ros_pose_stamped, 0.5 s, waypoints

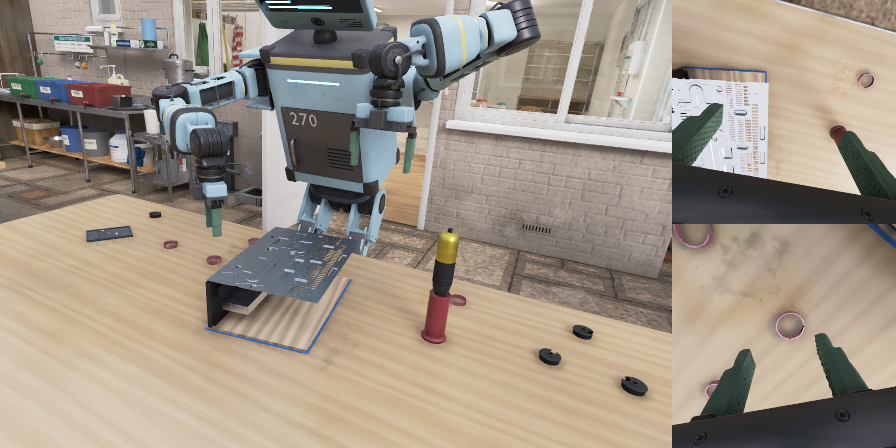R 514 -61 91, 0 0 -100, 58 82 0, 58. L 410 322 290, 1 0 -100, 0 100 0, 110. Base. Camera 1269 638 480, -85 -41 -35, -45 89 5
right_pose: {position: {x: 0.5136, y: -0.0607, z: 0.0913}, orientation: {x: -0.302, y: -0.953, z: -0.002, w: 0.001}}
right_gripper: {position: 0.0581}
left_pose: {position: {x: 0.4097, y: 0.3216, z: 0.2897}, orientation: {x: 0.000, y: 1.000, z: 0.002, w: 0.003}}
left_gripper: {position: 0.1100}
base: {forward: 0.0000, left: 0.0000, turn_left: 0.000}

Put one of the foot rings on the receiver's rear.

right_pose: {position: {x: 0.5209, y: -0.0566, z: 0.0313}, orientation: {x: -0.342, y: -0.940, z: 0.000, w: 0.000}}
left_pose: {position: {x: 0.4096, y: 0.3219, z: 0.2894}, orientation: {x: -0.001, y: 1.000, z: 0.002, w: 0.003}}
